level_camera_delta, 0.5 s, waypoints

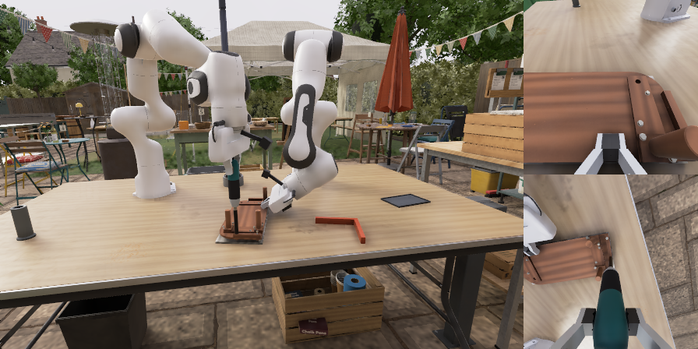R -81 160 705, 1 100 0, -26 0 -97, 31. L 0 346 916, -85 52 8, 10 1 99, 0. Camera 380, -1 25 97, 100 3 0

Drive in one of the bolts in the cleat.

R499504500500500500490 L500506502501499499501
